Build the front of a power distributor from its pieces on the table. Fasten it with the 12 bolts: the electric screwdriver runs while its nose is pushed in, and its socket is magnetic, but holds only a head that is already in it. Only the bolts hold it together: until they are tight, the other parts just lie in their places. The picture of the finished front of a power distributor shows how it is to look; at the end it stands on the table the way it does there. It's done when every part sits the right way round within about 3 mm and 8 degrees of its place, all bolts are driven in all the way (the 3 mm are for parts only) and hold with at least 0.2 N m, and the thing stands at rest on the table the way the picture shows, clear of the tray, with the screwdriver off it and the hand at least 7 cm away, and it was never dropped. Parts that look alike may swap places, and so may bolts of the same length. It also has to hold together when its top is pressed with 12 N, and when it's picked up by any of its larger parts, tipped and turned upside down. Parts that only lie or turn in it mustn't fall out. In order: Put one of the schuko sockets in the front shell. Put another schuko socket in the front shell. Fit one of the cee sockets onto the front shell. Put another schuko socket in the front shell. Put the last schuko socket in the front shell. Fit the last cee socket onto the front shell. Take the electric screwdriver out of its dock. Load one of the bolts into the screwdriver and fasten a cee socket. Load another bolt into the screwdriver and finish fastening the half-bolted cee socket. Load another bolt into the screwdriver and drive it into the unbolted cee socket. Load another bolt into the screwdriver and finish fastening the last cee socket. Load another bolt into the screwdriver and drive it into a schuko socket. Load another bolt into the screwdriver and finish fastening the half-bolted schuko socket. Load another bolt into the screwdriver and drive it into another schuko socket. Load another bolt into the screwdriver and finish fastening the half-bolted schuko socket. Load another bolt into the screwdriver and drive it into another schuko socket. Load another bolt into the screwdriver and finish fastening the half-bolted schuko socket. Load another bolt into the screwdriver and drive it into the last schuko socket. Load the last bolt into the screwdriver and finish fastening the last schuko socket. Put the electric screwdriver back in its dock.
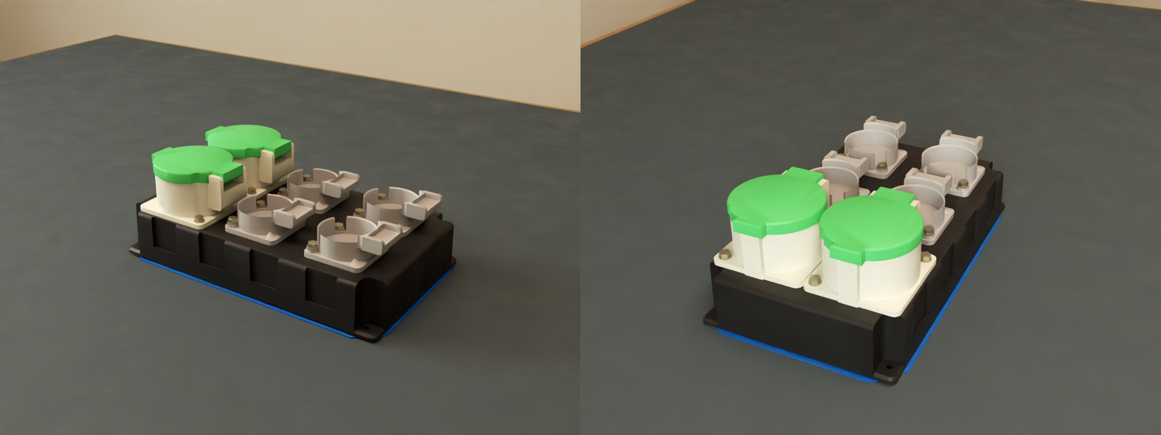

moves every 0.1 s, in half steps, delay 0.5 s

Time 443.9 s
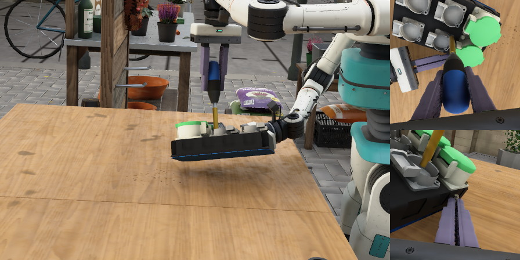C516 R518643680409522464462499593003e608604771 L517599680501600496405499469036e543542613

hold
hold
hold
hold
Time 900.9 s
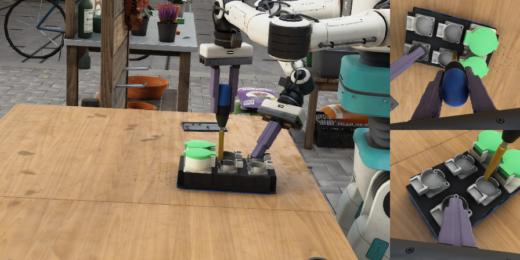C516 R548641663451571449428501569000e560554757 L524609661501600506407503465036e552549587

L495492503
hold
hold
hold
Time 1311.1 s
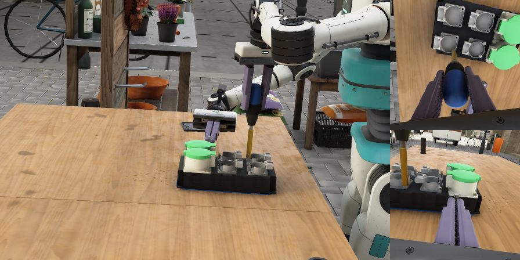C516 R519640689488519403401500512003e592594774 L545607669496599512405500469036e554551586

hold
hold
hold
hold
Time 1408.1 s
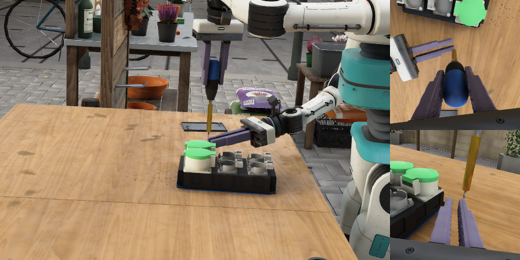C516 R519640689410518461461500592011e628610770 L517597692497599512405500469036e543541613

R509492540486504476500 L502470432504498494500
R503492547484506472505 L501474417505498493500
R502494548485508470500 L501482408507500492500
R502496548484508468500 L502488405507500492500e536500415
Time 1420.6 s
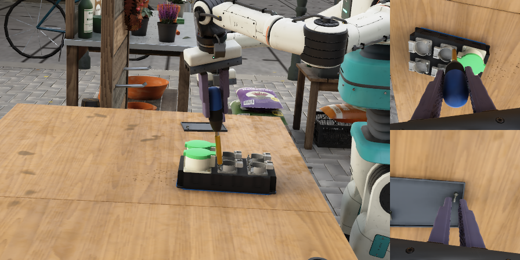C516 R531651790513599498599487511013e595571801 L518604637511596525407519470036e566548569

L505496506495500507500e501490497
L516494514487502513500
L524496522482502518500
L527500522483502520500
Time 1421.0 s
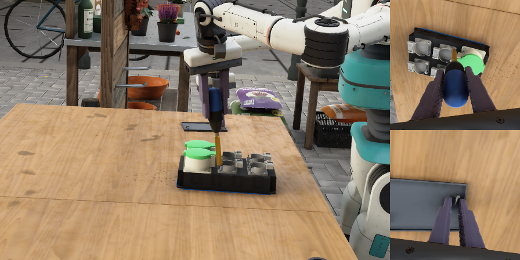C516 R531654789513599498599487511013e594572800 L518605636511596526407519470036e567548569

L520500517487500515500
L508498507494500505500
hold
hold
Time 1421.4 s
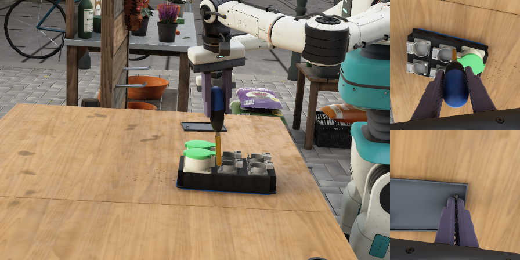C516 R530654789513599498599487511003e594572799 L520604638506598521406513469036e567547568

hold
hold
hold
L500504500
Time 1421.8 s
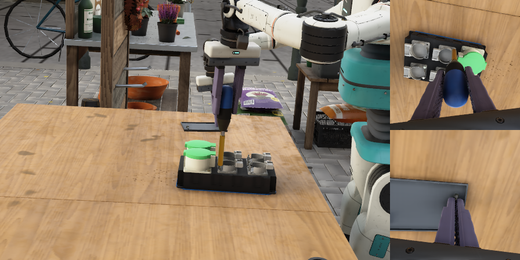C516 R530654789513599498599487511003e594572799 L524604642496599512405500469036e566546569

L502510499
L502514499
L504512498
L504512498497500499500
hold
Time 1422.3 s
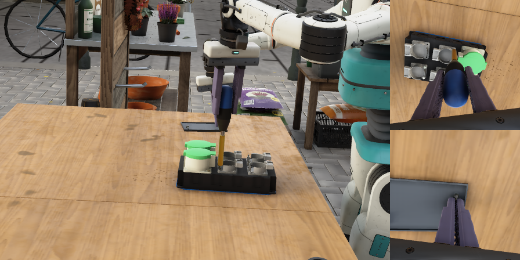C516 R530654789513599498599487511003e594572799 L524605641496599512405500469036e566546569

hold
hold
Le499514503
L501512497
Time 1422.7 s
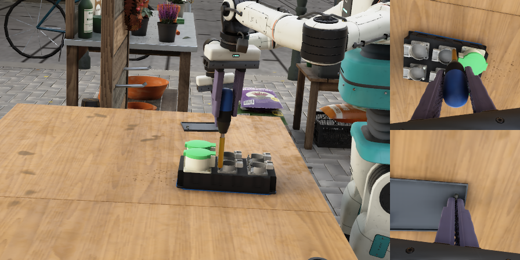C516 R530654789513599498599487511003e594572799 L524606642496599512405500469036e566547569

hold
L501510497
L502512499
hold
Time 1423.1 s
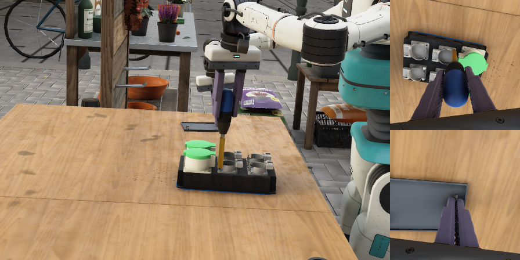C516 R530654789513599498599487511003e594572799 L524607642495599512405499469036e566547569

hold
L503512496
L501514497
hold
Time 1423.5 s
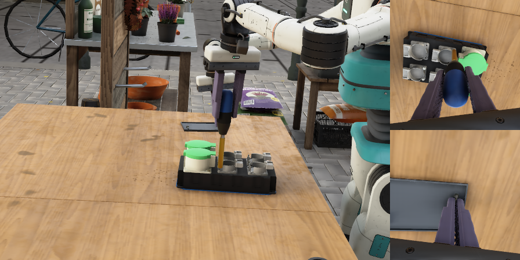C516 R530654789513599498599487511003e594572800 L524607642496599512405500469036e566549569

hold
hold
hold
L503514496
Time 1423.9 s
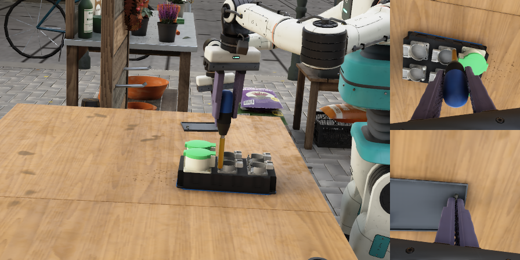C516 R530654789513599498599487511003e594572800 L524607642495599512405499469036e566549569

hold
R501496502
R502486499500498500500
R499474494499496503500
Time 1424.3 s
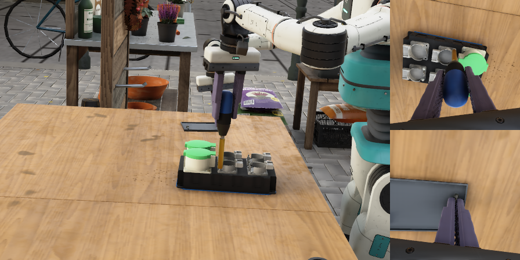C516 R530654789513599498599487511003e594572800 L524608642496599512405500469036e566549569

R497468486496494506500
R496470473494486510500 L501514497
R497474462492480515500
R497478453490476521500
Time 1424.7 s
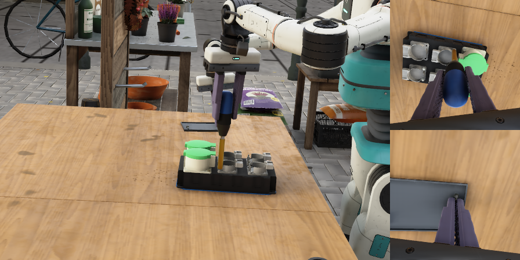C516 R531654789513599498599487511003e594572800 L524608642496599512405500469036e566549569

R497484448491474522500
R496486446491472522500
R496488446491472522500 L503514496
R494488447494474523500
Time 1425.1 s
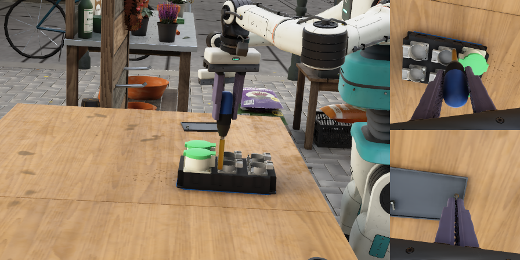C516 R530648786509600497598492517003e597570803 L524608642496599512405500469036e566549569

R494490447495474525500 L503516496
R496492446496474524500 L503514496
R497492448497474526500
R494492447497474526500
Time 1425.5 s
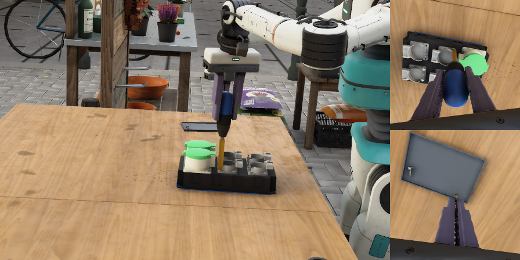C516 R530644775493599491593510536003e604570807 L524608642496599512405500469036e566549569

R494492447500474527500
R494494447502474526500
R497496448502474526500
R496494446503476528500
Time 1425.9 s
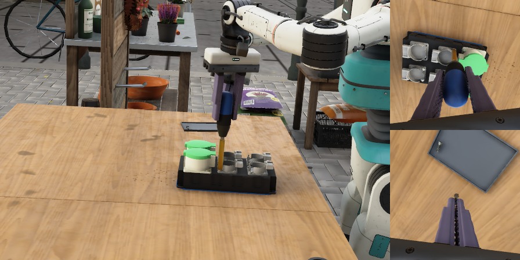C516 R529641764478596484580527553003e610570809 L524608642495599512405499469036e566549569

R496494446503476530500
R496496446505478529500
R494496447505478529500
R495496449505478529500
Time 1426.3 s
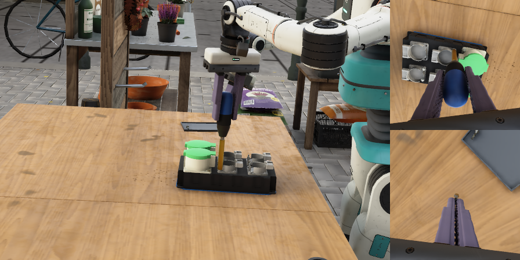C516 R528639752463590479561541567003e613571810 L524608642495599512405499469036e566549569

R498496450508480530500
R497496448509480531500
R496498446511482530500
R497500448511482530500
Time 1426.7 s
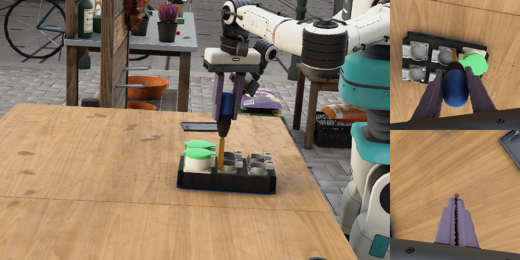C516 R527638741449582473538550578003e616574809 L524608642495599512405499469036e566549569

R498500447511484530500
R499500449511484530500
R498500450513486531500
R498502450514486533500
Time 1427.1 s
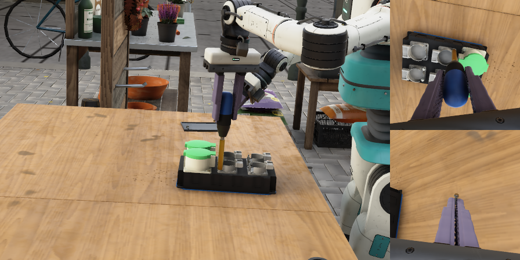C516 R526637730436570468513551585003e618579807 L524608642495599512405499469036e566549569

R497502448516488532500
R498502450515488530500
R498502450515490530500
R498506450516490532500
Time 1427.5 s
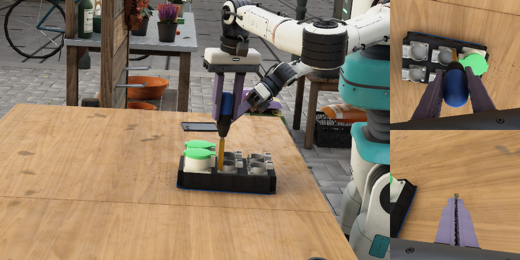C516 R526637718426557465491544589003e621588801 L524608642495599512405499469036e566549569

R498506450517492534500
R496506451515494530500
R490508453513496527500
R480506461512496521500
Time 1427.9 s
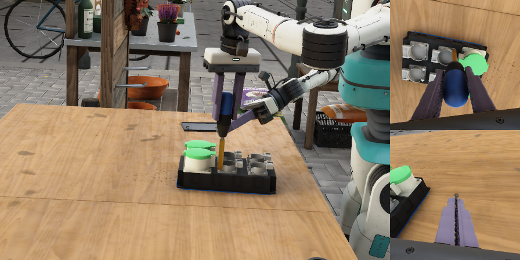C516 R526637707417542463474529592003e625597792 L524608642495599512405499469036e566549569

R475504468509496513500
R472502480
R479500488501500502500
R487498495
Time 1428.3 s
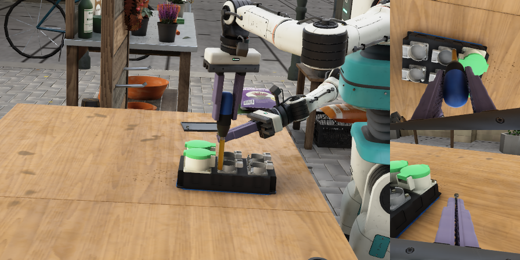C516 R525639696411526462463510592003e631606779 L524608642495599512405499469036e566549569

hold
hold
R500502500
hold
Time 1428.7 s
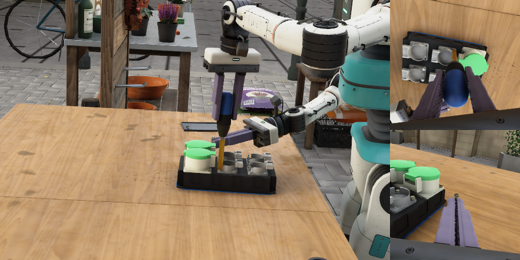C516 R521640689410519461460500592003e629610771 L524608642495599512405499469036e566549569

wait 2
L501512497
L501510497
L501504497
L501496497500500500500
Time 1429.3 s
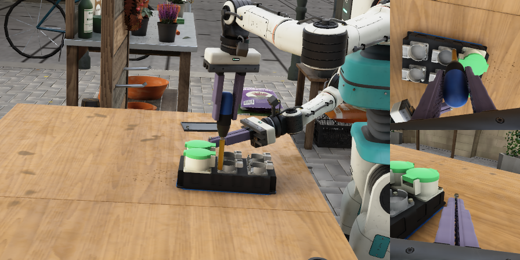C516 R519640689410519461461500592003e628610770 L524608642495599512405499469036e566549569

L501488497
L502482499
L500474500
L500478500
L498486501
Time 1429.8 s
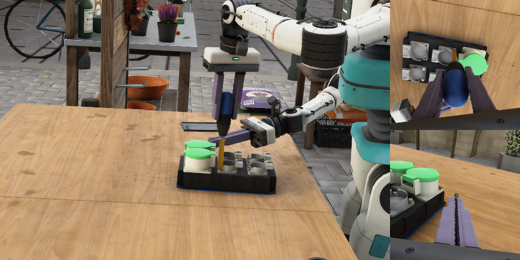C516 R519640689410519461461500592003e628610770 L524608642496599512405500469036e566549569

hold
hold
hold
hold
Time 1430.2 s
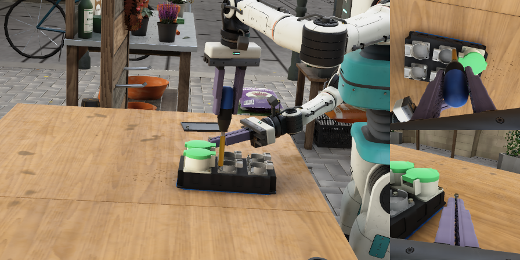C516 R519640689410519461461500592003e628610770 L524604641496599512405500469036e566548569

hold
hold
hold
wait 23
L500496500
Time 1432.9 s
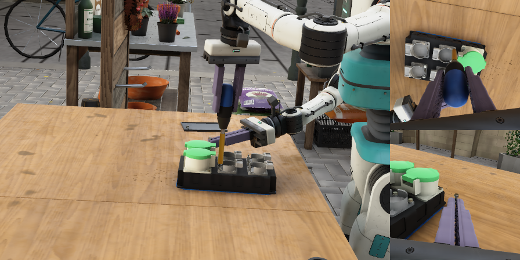C516 R519640689410519461461500592003e628610770 L524603641496599512405500469036e566547569

L500488500
L501478502
L501462506
L500450513
L495448529
L493458548
L490470570e455484553
L488480584
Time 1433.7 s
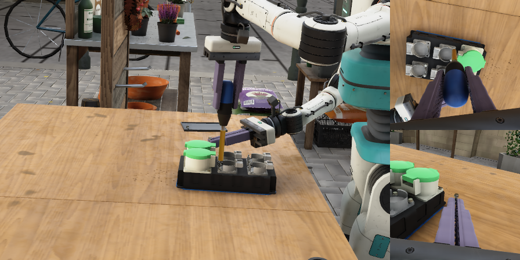C516 R519640689410519461461500592003e628610770 L524600642496599512405500469036e566547569

L490490592
L489498595
L486504594
L487508591500500500500
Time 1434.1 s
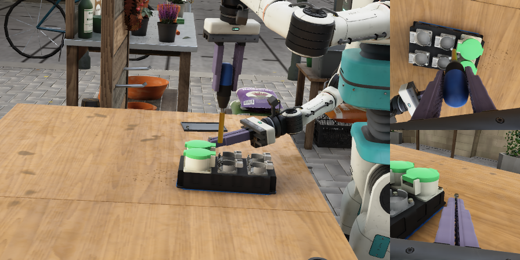C516 R519640689410519461461500592003e628610770 L523591650496599512405500469036e560544575

L488514584
L489518577
L492522560
L494522541e494504534
